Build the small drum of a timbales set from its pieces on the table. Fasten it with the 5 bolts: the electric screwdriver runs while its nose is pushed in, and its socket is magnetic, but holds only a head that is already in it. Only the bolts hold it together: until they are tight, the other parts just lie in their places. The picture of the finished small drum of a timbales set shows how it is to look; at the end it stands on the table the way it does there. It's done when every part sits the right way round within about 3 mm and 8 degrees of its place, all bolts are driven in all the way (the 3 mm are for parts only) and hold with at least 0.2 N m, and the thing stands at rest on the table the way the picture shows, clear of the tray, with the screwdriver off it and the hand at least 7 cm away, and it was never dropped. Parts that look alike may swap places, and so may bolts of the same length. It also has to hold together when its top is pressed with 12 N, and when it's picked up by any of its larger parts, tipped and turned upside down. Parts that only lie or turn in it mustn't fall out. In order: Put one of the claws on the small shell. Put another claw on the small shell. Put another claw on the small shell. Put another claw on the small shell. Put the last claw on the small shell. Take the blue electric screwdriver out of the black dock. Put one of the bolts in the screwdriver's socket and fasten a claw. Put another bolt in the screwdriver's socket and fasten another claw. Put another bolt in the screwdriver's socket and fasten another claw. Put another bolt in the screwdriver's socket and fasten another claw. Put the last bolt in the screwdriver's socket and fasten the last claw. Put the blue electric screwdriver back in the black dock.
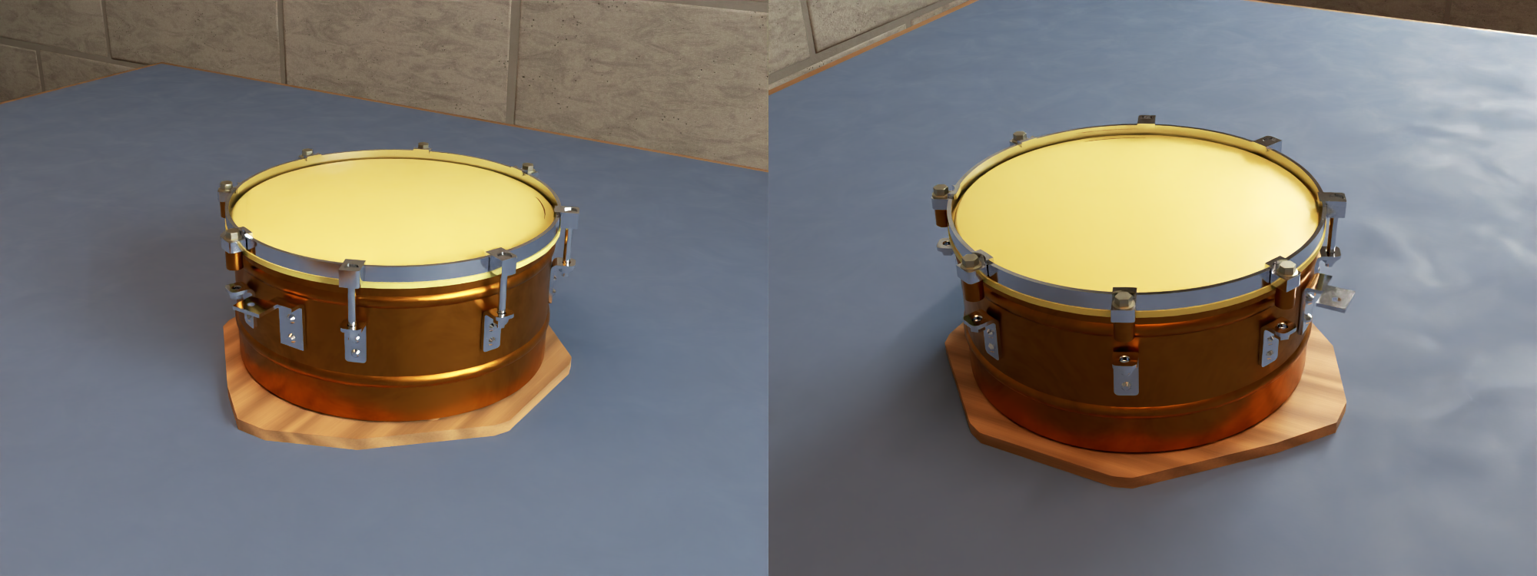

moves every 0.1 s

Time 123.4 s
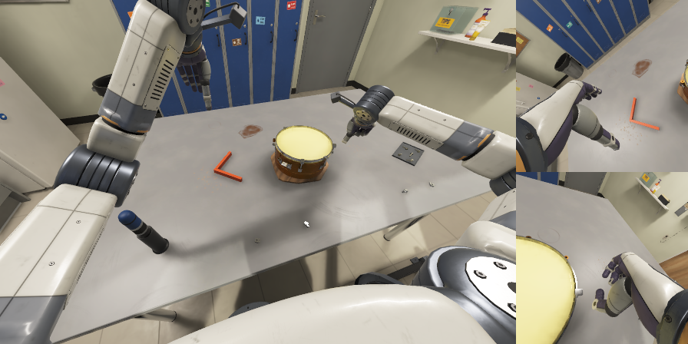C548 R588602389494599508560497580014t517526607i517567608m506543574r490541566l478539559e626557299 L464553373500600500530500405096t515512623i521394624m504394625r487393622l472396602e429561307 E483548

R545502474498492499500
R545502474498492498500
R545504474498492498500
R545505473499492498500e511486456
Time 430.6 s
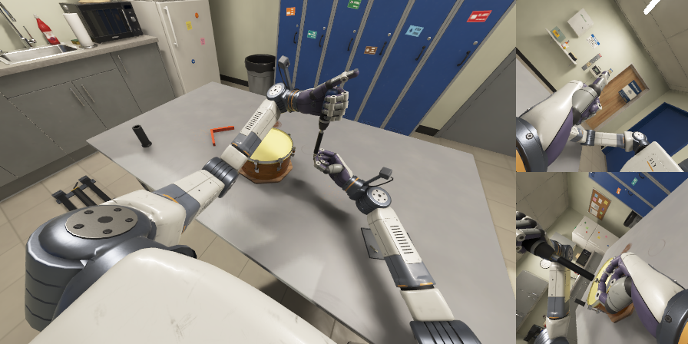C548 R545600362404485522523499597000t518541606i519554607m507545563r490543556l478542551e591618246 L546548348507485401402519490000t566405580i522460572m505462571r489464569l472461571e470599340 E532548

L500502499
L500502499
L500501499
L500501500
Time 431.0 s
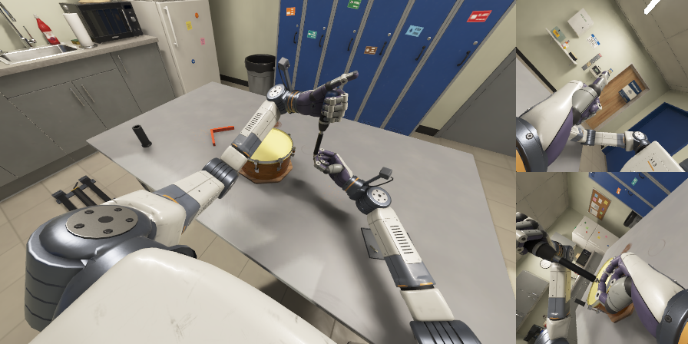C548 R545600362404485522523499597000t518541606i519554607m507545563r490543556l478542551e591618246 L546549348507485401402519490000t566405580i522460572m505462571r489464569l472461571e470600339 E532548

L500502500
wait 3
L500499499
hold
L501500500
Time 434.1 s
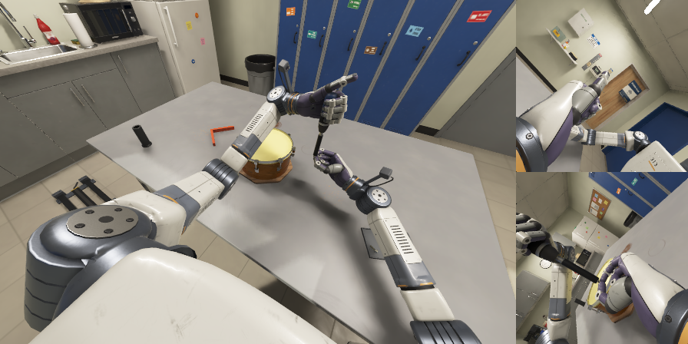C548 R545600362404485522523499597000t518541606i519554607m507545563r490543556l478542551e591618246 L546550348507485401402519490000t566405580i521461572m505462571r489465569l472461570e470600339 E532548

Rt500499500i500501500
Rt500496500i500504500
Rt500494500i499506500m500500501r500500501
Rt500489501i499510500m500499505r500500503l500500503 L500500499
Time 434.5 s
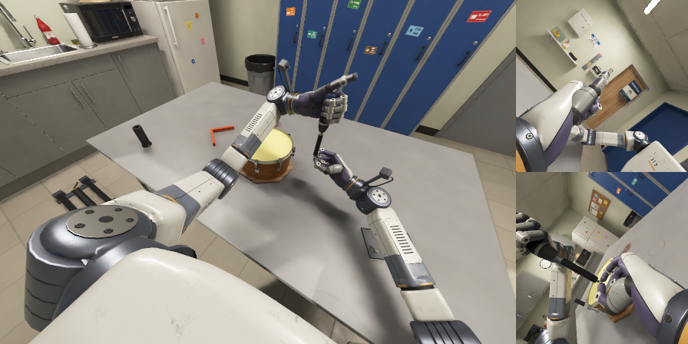C548 R545600362404485522523499597000t518537605i519558607m507545563r490543556l478542551e591618246 L546550348507485401402519490000t566405580i521461572m505462571r489465569l472461570e470600339 E532548

Rt500492502m500499506r500498505l501498505
Rt499495501m500500506r500496505l500499503
Ri499501501m499500506r500498505l500498504
Rm499499505r500499505l501498503
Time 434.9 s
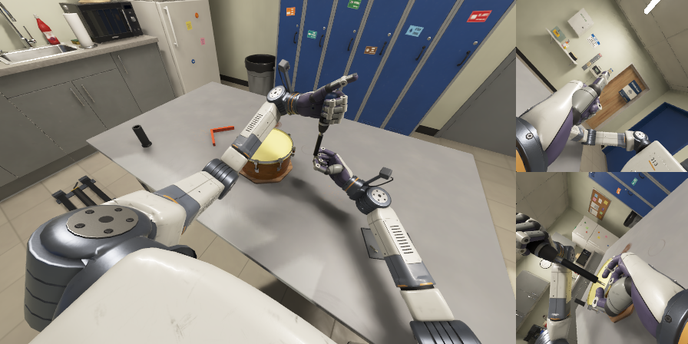C548 R545600362404485522523499597011t517529607i518565607m506544571r490540562l478540556e591618246 L546550348507485401402519490000t566405580i521461572m505462571r489465569l472461570e470600339 E532548

Rl501499503
Rm500500502
Rl500500501
Rl500500501
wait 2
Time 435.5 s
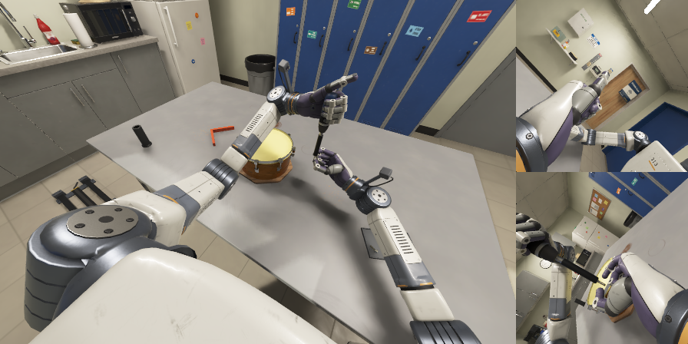C548 R545600362404485522523499597011t517528607i517566608m506544574r490540566l479539560e591618246 L546550348507485401402519490000t566405580i521461572m505462571r489465569l472461570e470600339 E532548

hold
hold
hold
hold
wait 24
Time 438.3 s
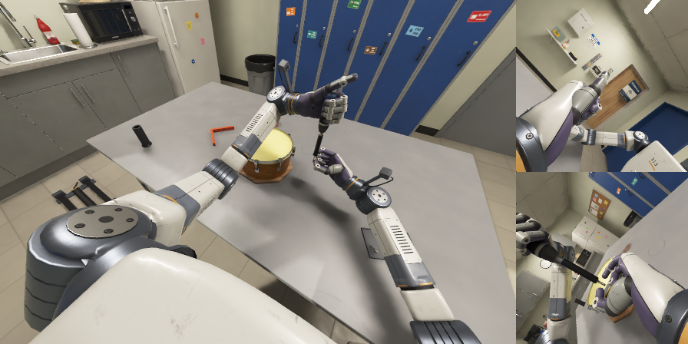C548 R545600362404485522523499597011t517528607i517566608m506544574r490540566l479539560e591618246 L546550348507485401402519490000t566405580i521461572m505462571r489465569l472461570e470600339 E532548

hold
Li500500496
hold
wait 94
R501501499
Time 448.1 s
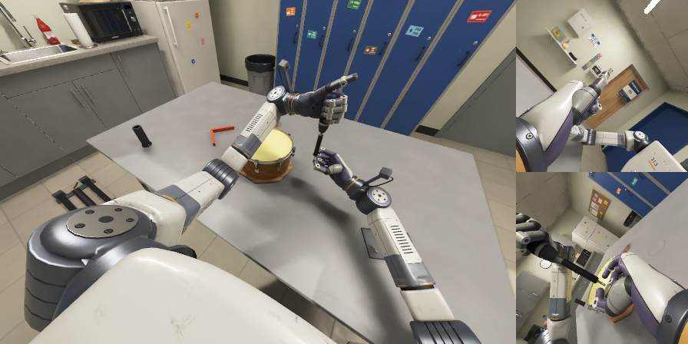C548 R545600362404485522523499597011t517528607i517566608m506544574r490540566l479539560e591618246 L546550348507485401402519490000t566405580i521461572m505462571r489465569l472461570e470600339 E532548

R505501498
R511502497 L500499501500499500500
R517502496 L499495506501496500500
R520502496t500503500i500498500 L498493513501491500500
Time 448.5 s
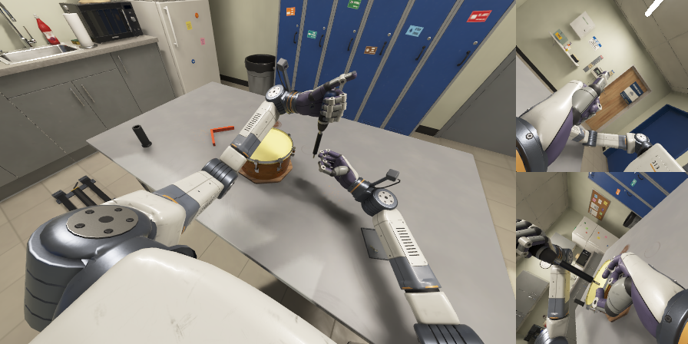C548 R551601361404485522523499597011t517529607i517566608m506544574r490540566l479539560e592618245 L546549350511485402403519486000t566405580i521461572m505462571r489465569l472461570e469600339 E532548

R519501496t501506498i501494498m500500499r500500499l500500499 L498495526501482500500e481499503
R519501494500500498500t501512494i502488494m500500497r500500497l500500498 L497500538501474501500
R523503487499500492500t502517491i503484490m500500497l501500497 L495503546501470501500
R528506478497499484500t501513494i502488494m500500497r500500497e536483479 L496504549501469501500
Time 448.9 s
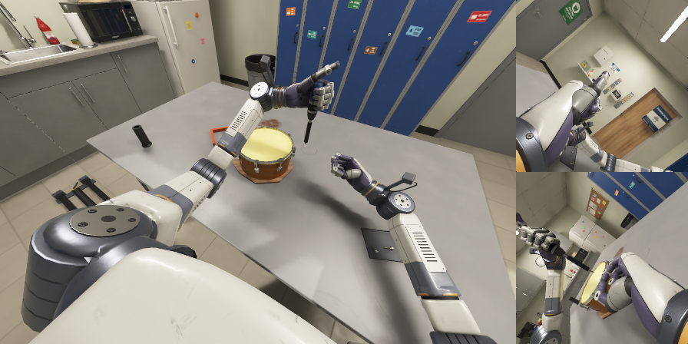C548 R560602356403493522523498597000t518541602i520554602m506543571r490540563l479539557e597617241 L546549367547486413414518451000t566405580i521461572m505462571r489465569l472461570e461601340 E532548

R529509471495499476500t501505499i501496500m500500497r500500497l501501497 L499505548500469501500
R529511467494499471500t499492504i498508506m500500502r500500502l500500502 L500506548500469501500
R527513465494499468500t499491504m500500502r500500502l500500502 L499507548501470501500
R526515465494499468500m500500502 L498508547501470501500
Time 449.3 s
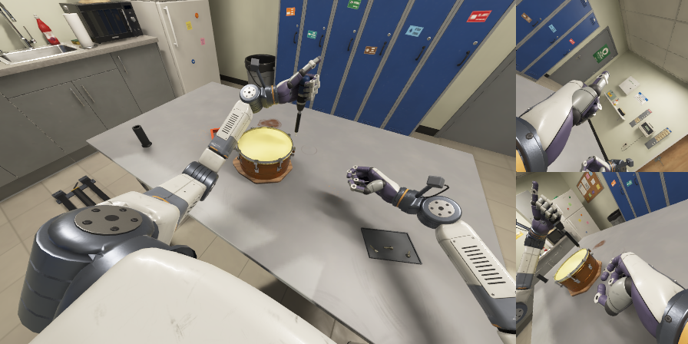C548 R572609342409537520521497598002t517535606i518560608m506543572r490540564l479539558e616604229 L547552389580488441443518420000t566405580i521461572m505462571r489465568l472461570e454603339 E532548

R526517464494499468500m500500502r500500502l500500502 L499509544500471501500
R524517464493499469500 L501509538500475501500
R523517464493499469500m500500502e521466474 L501508527500483501500
R522518464494499470500 L501509516500490501500
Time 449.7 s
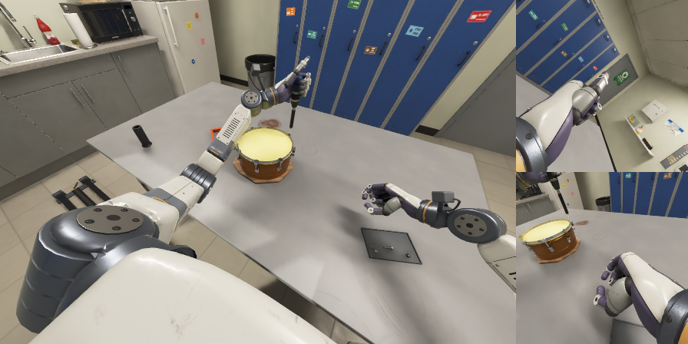C548 R584618327435575514519498598005t517533607i518562608m506543574r490540566l479539560e627589216 L548556404594489467469517406000t566405580i521461572m505462570r489465568l472461570e452604338 E532548

R521518464494499470500 L501508509
R521520465493498469500 L501506504500498500500e498500500
R521521466493498469500 L500504501
R520521468494499470500 L500503500
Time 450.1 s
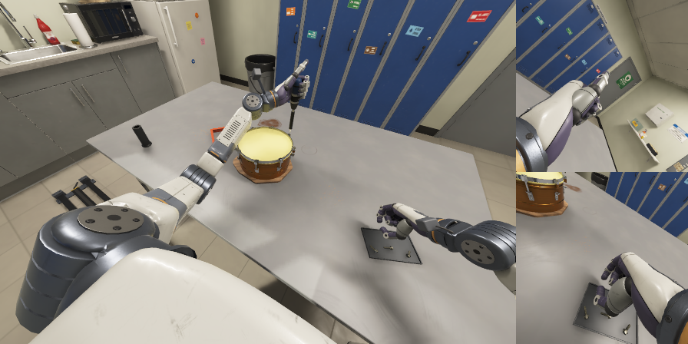C548 R594628311474596505516499599005t517533607i518562608m506543574r490540566l479539560e630581207 L548559406595488470472517405000t566405580i521461572m505462570r489465568l472461570e452605337 E532548

R518523469495500472500 L500501500500500501500
R514524474495499478500
R509522483497499487500
R504518493
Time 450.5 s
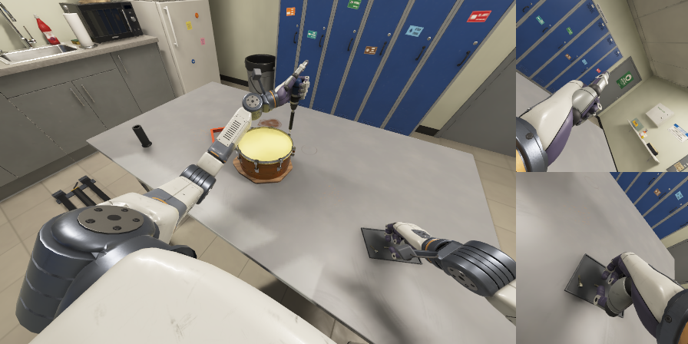C548 R600637302500600500516500599005t517533607i518562608m506543574r490540566l479539560e630581202 L548559406595488470472517405000t566405580i521461572m505462570r489465568l472461570e452605337 E532548

R501510498
R500504499
hold
hold
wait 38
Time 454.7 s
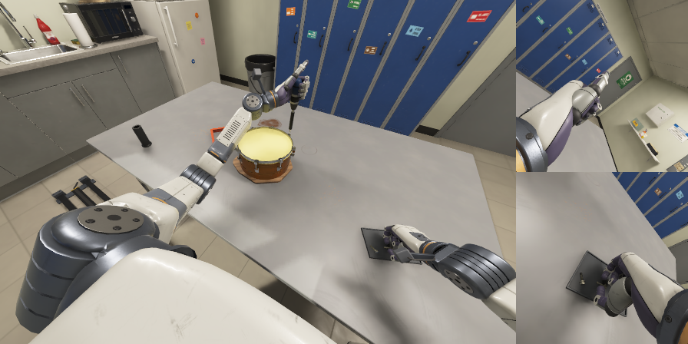C548 R601639301500600500516500599005t517533607i518562608m506543574r490540566l479539560e630582201 L548559406595488470472517405000t566405580i521461572m505462570r489465568l472461570e452605337 E532548

hold
hold
hold
hold
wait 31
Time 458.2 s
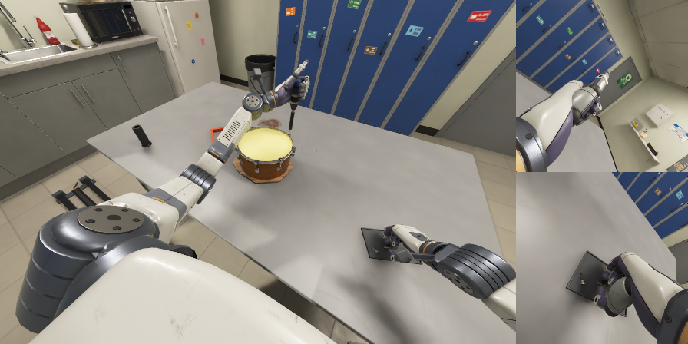C548 R601639301500600500516500599005t517533607i518562608m506543574r490540566l479539560e630582201 L548559406595488470472517405000t566405580i521461572m505462570r489465568l472461570e452605337 E532548

hold
hold
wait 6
L500501500
L500502500
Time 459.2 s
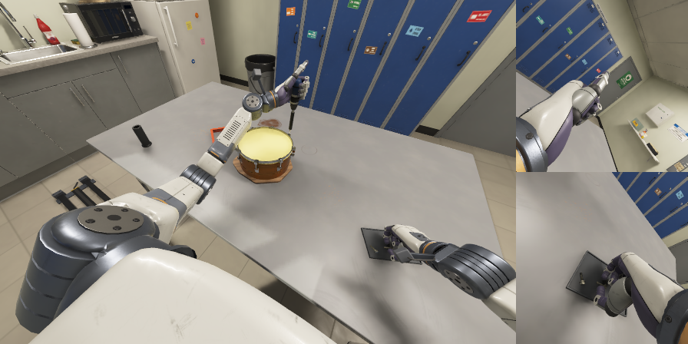C548 R601639301500600500516500599005t517533607i518562608m506543574r490540566l479539560e630582201 L548559406595488470472517405000t566405580i521461572m505462570r489465568l472461570e452605337 E532548

L500503500
L500502500
L500502500
L500502500
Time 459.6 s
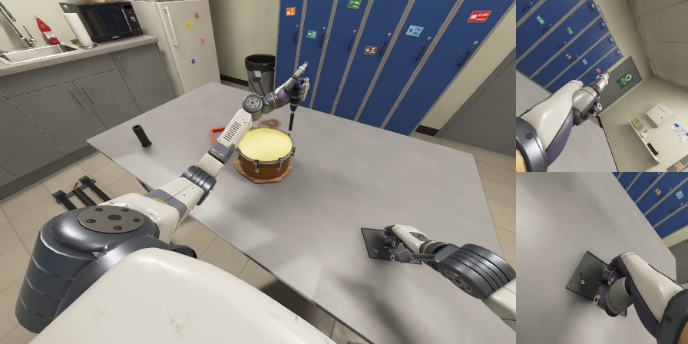C548 R601639301500600500516500599005t517533607i518562608m506543574r490540566l479539560e630582201 L548561407595489470472517405000t566405580i521461572m505462570r489465568l472461570e452605337 E532548

hold
L500501500
hold
L500500499
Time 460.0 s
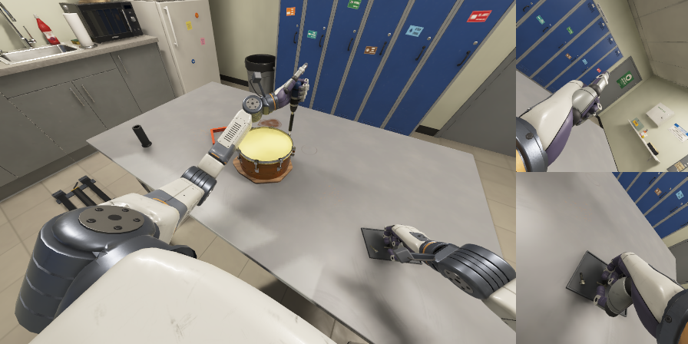C548 R601639301500600500516500599005t517533607i518562608m506543574r490540566l479539560e630582201 L548561407595488470472517405000t566405580i521461572m505462570r489465568l472461570e452606337 E532548

L499500499
hold
L500500499
L501500499
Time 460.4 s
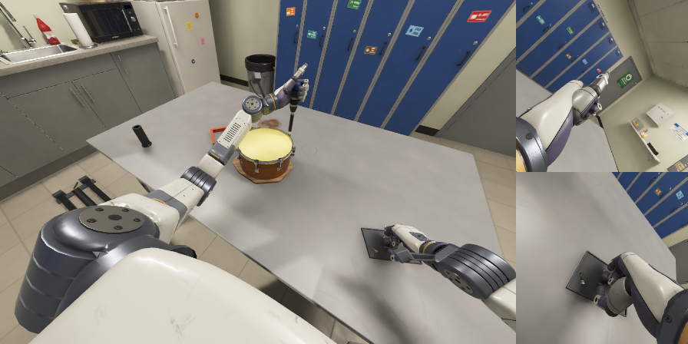C548 R601639301500600500516500599005t517533607i518562608m506543574r490540566l479539560e630582201 L548561406595489470472517405000t566405580i521461572m505462570r489465568l472461570e452606336 E532548

L502500500
hold
L500499501
L498499501r500499495
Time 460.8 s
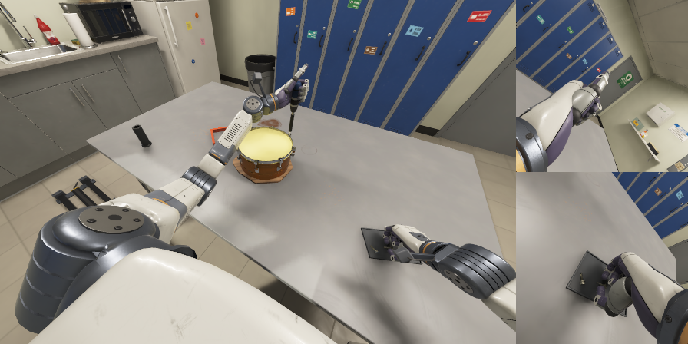C548 R601639301500600500516500599005t517533607i518562608m506543574r490540566l479539560e630582201 L548562407595489470472517405000t566405580i521461572m505462570r489465568l472461570e453606336 E532548

hold
L499500499
L500500499
L501500499
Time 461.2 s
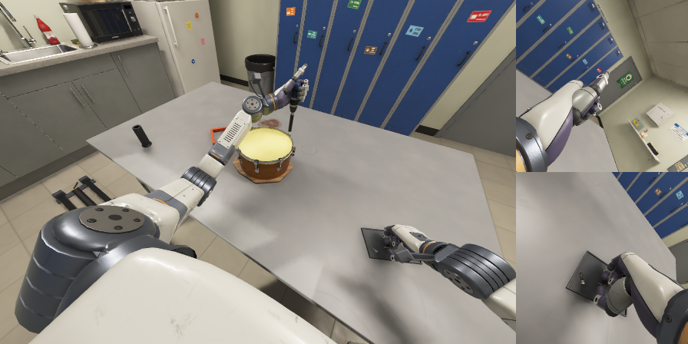C548 R601639301500600500516500599005t517533607i518562608m506543574r490540566l479539560e630582201 L548562407595488470472517405000t566405580i521461572m505462570r489465568l472461570e452606336 E532548

L501501499
L501501499
L501501500
L501501500
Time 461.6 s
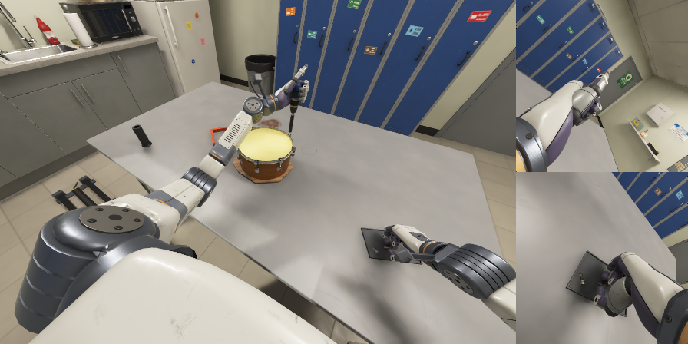C548 R601639301500600500516500599005t517533607i518562608m506543574r490540566l479539560e630582201 L549562406595489470472517405000t566405580i521461572m505462570r489465568l472461570e453606336 E532548

L500501500
L500502500l500500498
L500502500
L500502499
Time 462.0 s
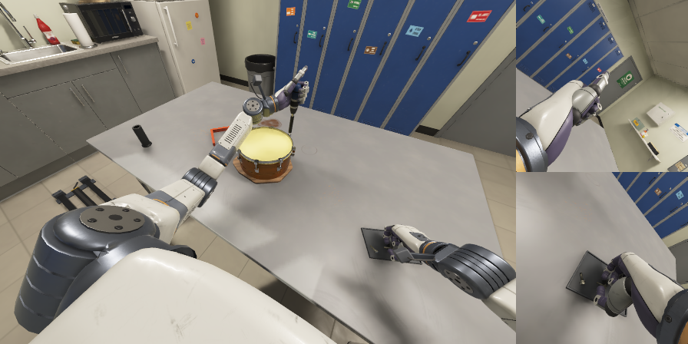C548 R601639301500600500516500599005t517533607i518562608m506543574r490540566l479539560e630582201 L549563406595489470472517405000t566405580i521461572m505462570r489465568l472461570e453607336 E532548

L500502499
Li501500496
L500501500
hold
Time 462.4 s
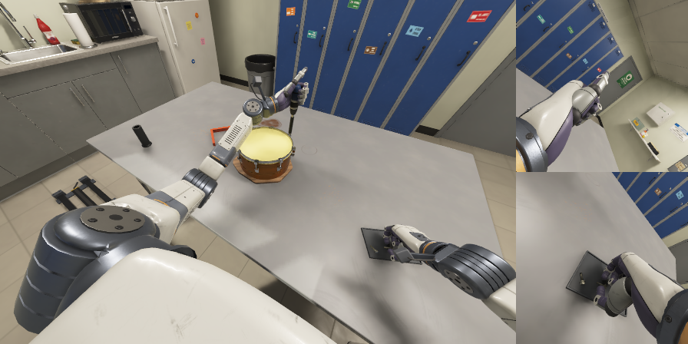C548 R601639301500600500516500599005t517533607i518562608m506543574r490540566l479539560e630582201 L548564406595488470472517405000t566405580i522461571m505462570r489465568l472461570e453607335 E532548

L501501500
hold
hold
Lm500499494
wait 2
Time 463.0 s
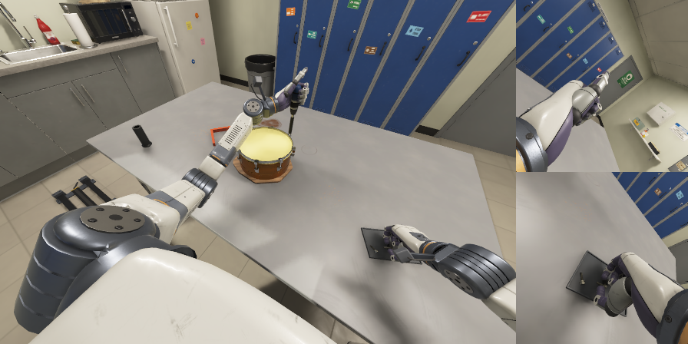C548 R601639301500600500516500599005t517533607i518562608m506543574r490540566l479539560e630582201 L549564406595489470472517405000t566405580i522461571m505463570r489465568l472461570e453607336 E532548

Li500500496r499498495
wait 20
L499501500
L498500500
hold
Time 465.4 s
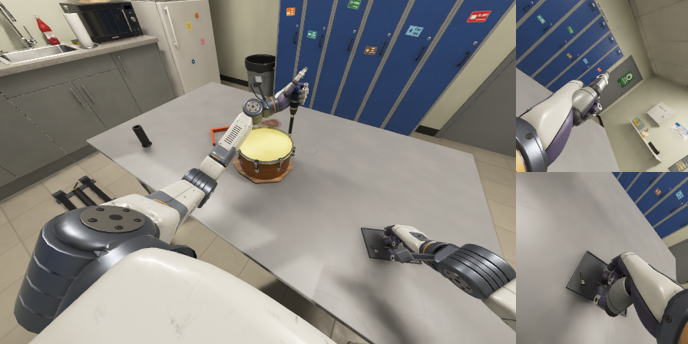C548 R601639302500600500516500599005t517533607i518562608m506543574r490540566l479539560e630582201 L548564406595489470472517405000t566405580i522461571m505463570r488465568l472461570e453607336 E532548

L499500501
L499501501
L499501502
hold
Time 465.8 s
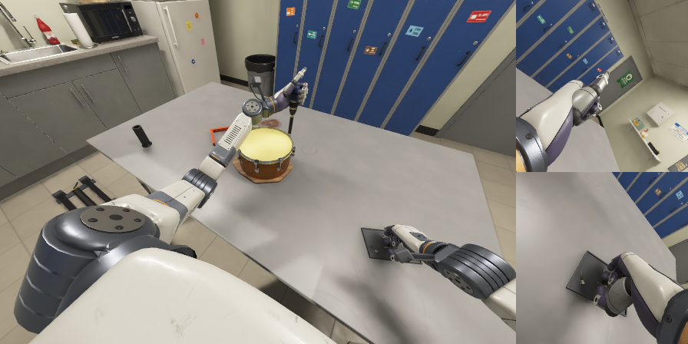C548 R601639301500600500516500599005t517533607i518562608m506543574r490540566l479539560e630582201 L548564407595489470472517405000t566405580i522461571m505463570r488465568l472461570e453607336 E532548

L499500502
hold
L498501501
L499501500l500500497
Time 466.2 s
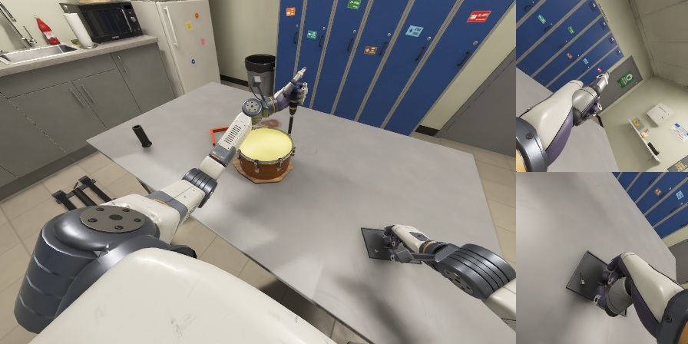C548 R601639301500600500516500599005t517533607i518562608m506543574r490540566l479539560e630582201 L548564407595488470472517405000t566405580i522461571m505463570r488465568l472461570e453607336 E532548

L500501499
hold
L500501499i500500496
L500501499
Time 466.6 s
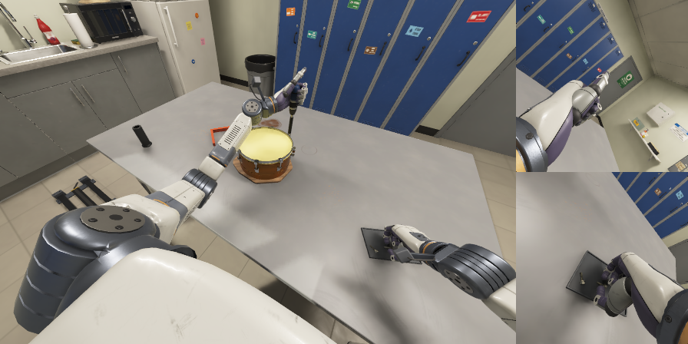C548 R601639301500600500516500599005t517533607i518562608m506543574r490540566l479539560e630582201 L548564407595489470472517405000t566405580i522461571m505463570r488465568l473461570e453607335 E532548

L500501498
L501501498
hold
hold
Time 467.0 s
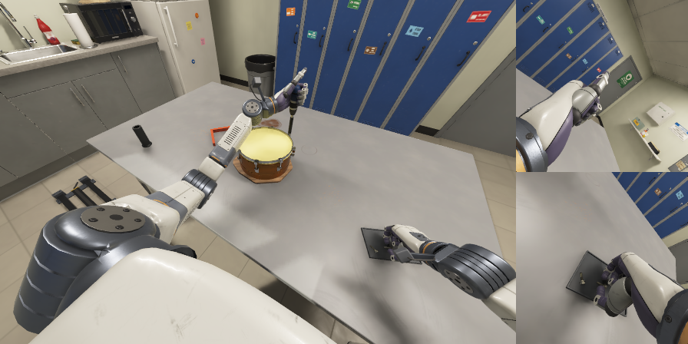C548 R601639301500600500516500599005t517533607i518562608m506543574r490540566l479539560e630582201 L548564406595489470472518406000t566405580i522462571m505463570r488465568l473461570e453608335 E532548

hold
L500500501
L500501502
hold
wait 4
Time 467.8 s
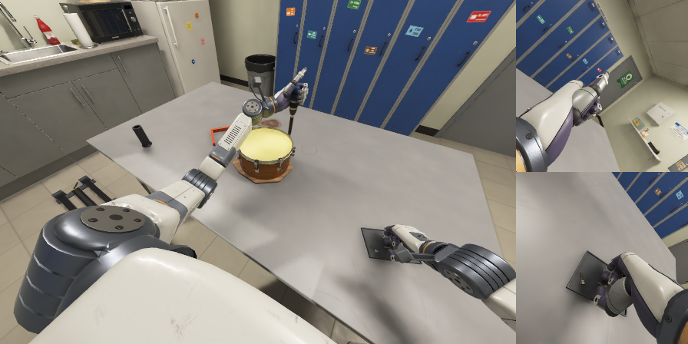C548 R601639302500600500516500599005t517533607i518562608m506543574r490540566l479539560e630582201 L548564406595489470472517406000t566405580i522462571m505463570r488466568l473462570e453607335 E532548

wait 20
L500502501
L500504501
L500506501
L500508500
L500508501
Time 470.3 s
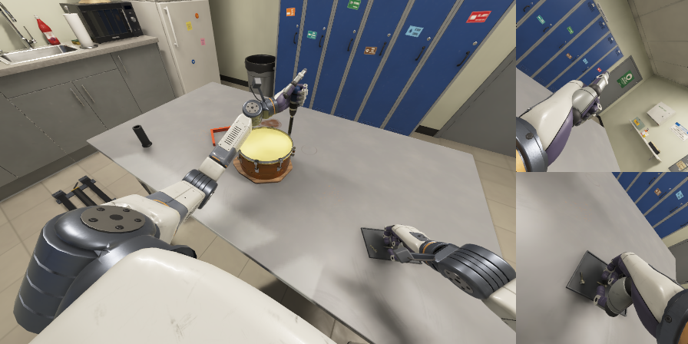C547 R601639302500600500516500599005t517533607i518562608m506543574r490540566l479539560e630582202 L548565406595489470472518406000t566405580i522461571m505463570r488466568l473461570e453608335 E532548

L500507501
L500507502
hold
L500507502
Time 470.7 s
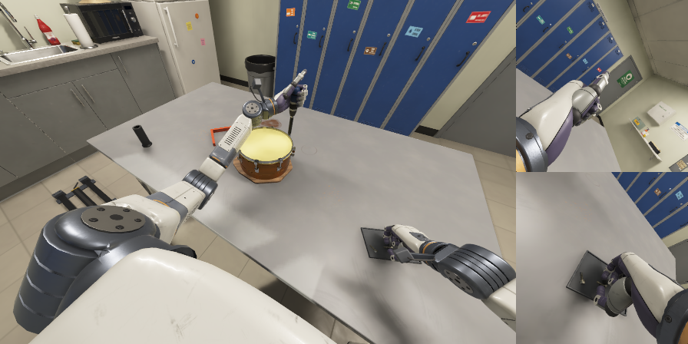C547 R601639302500600500516500599005t517533607i518562608m506543574r490540566l479539560e630582202 L548566407595490470472518406000t566405580i522461571m505463570r488466568l473461570e453608335 E532548

hold
L500507502
L500507501
hold
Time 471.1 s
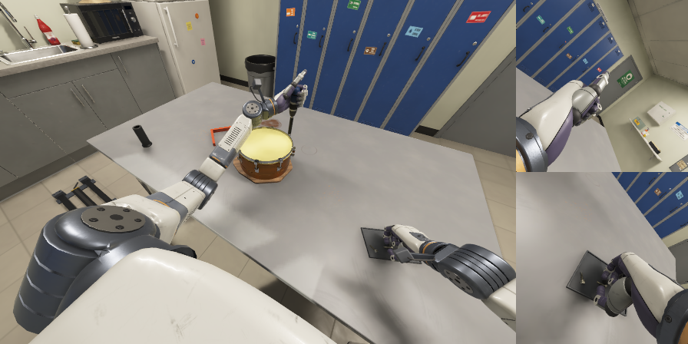C547 R601639302500600500516500599005t517533607i518562608m506543574r490540566l479539560e630582202 L548566406595490470472518406000t566405580i522461571m505463570r488466568l473461570e453608335 E532548

L500507502
L500507502
hold
L500507502
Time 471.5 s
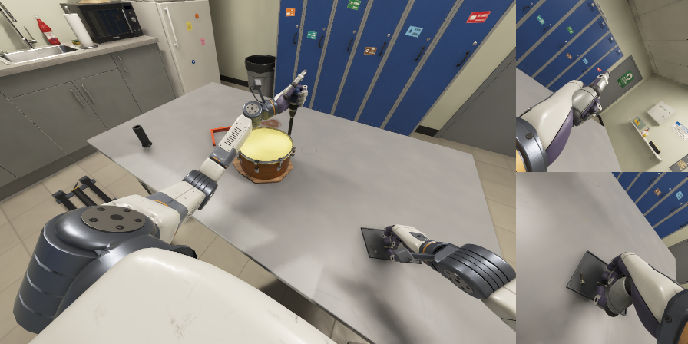C547 R601639302500600500516500599005t517533607i518562608m506543574r490540566l479539560e630582202 L548566406595490470472518406000t566405580i522461571m505463570r488466568l473461570e453608335 E532548

L500507502
hold
L500507502
L499507502
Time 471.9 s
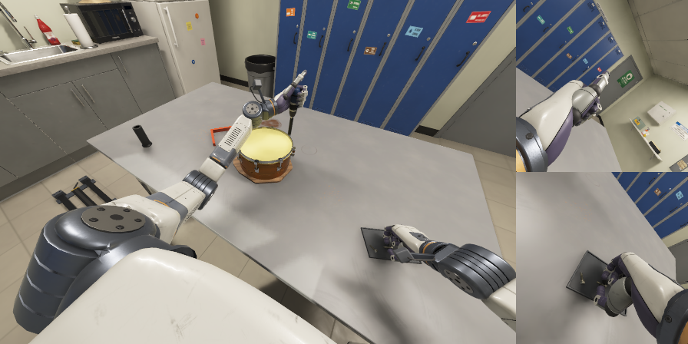C547 R601639302500600500516500599005t517533607i518562608m506543574r490540566l479539560e630582202 L548566407595490470472518406000t566405580i522461571m505463570r488466568l473461570e453608335 E532548

L499507501
hold
L500507502
hold
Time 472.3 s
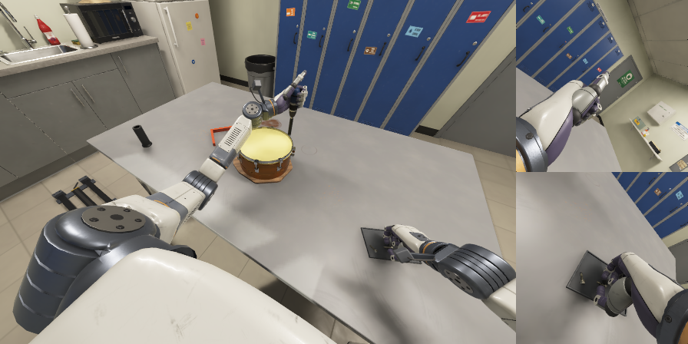C547 R601639302500600500516500599005t517533607i518562608m506543574r490540566l479539560e630582202 L548567406595490470472518406000t566405580i522461571m505463570r488466568l473461570e453608335 E532548

L500507502
hold
L500507502
hold
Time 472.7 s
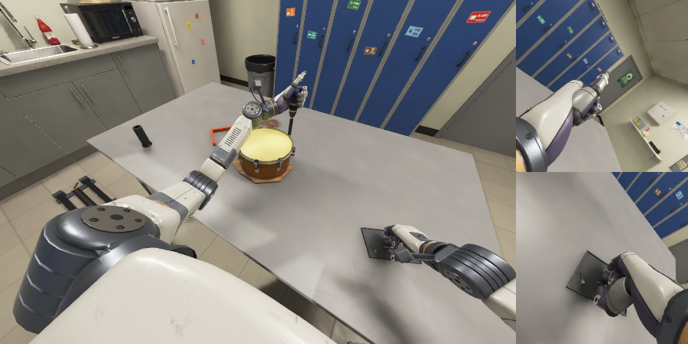C547 R601639302500600500516500599005t517533607i518562608m506543574r490540566l479539560e630582202 L548567407595490470472518406000t566405580i522461571m505463570r488466568l473461570e453609335 E532548

L500507502
hold
hold
hold
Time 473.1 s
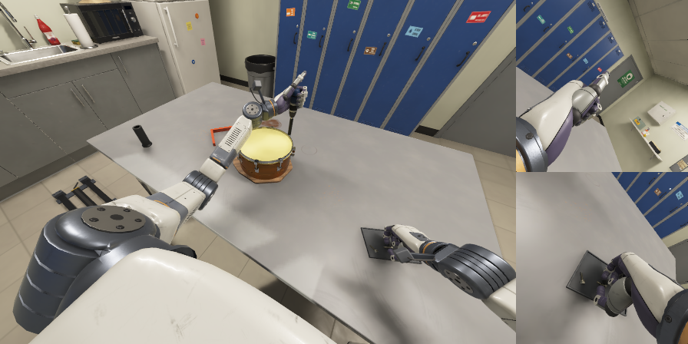C547 R601639302500600500516500599005t517533607i518562608m506543574r490540566l479539560e630582202 L548567407595490470472518406000t566405580i522461571m505463570r488466568l473461570e453609335 E532548

hold
hold
hold
hold
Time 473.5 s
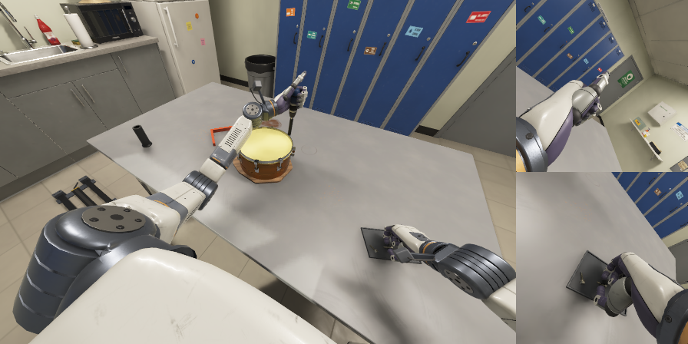C547 R601639302500600500516500599005t517533607i518562608m506543574r490540566l479539560e630582202 L548567407595490471473518405000t566406580i522461571m505463570r488465568l473461570e453609335 E532548

L499503501
L499501501
L499500502
R500500501 L500500502
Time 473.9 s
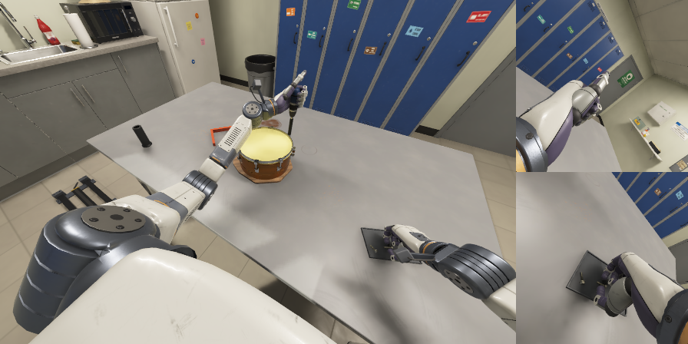C548 R601639302500600500516500599005t517533607i518562608m506543574r490540566l479539560e630582202 L548566406595490470472517406000t566406580i522462571m505463570r488466568l473461570e453608335 E532548

hold
hold
hold
hold
